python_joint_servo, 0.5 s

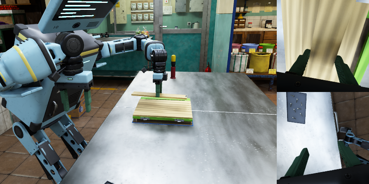R joints 129 65 -75 123 -74 107 136, 400 -297 266, 0 0 -100, -96 -27 0, 66. L joints 130 60 -104 114 -86 81 -118, 468 294 125, 1 -4 -100, -17 98 -4, 56. Torso joints 371. Base. Camera 885 -832 563, -41 85 -34, 90 43 -3
right.servo_j([2.245, 1.129, -1.310, 2.149, -1.283, 1.869, 2.367])
right.gripper.move(0.066)
left.servo_j([2.266, 1.054, -1.821, 1.988, -1.509, 1.405, -2.058])
left.gripper.move(0.056)
torso.move(0.371)
base.move(0.000, 0.000, 0.000)

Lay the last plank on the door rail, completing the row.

right.servo_j([2.241, 1.130, -1.312, 2.150, -1.287, 1.866, 2.366])
left.servo_j([2.221, 1.281, -1.850, 1.900, -1.544, 1.372, -2.283])
left.gripper.move(0.047)
torso.move(0.373)
